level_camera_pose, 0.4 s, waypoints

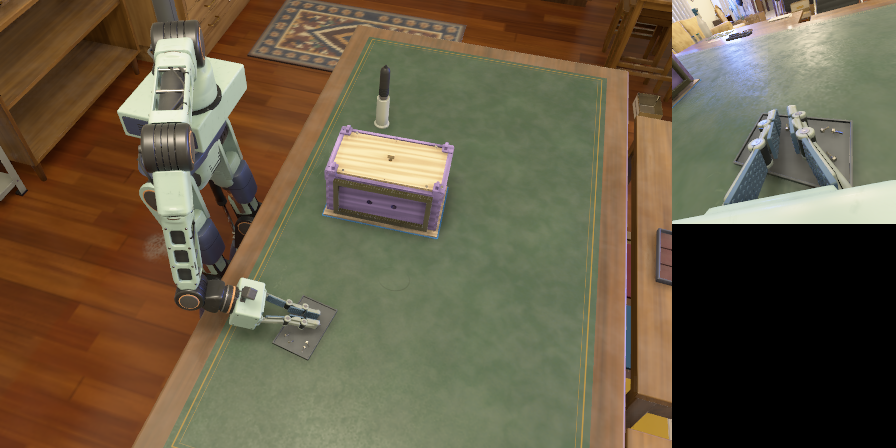R -67 1202 705, 93 37 -3, -4 0 -100, 14. Base. Camera 2000, 0 77 64, 100 1 0
R483801426593537497496500400014 B500500500

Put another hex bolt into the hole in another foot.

R483805427592538496495500400014
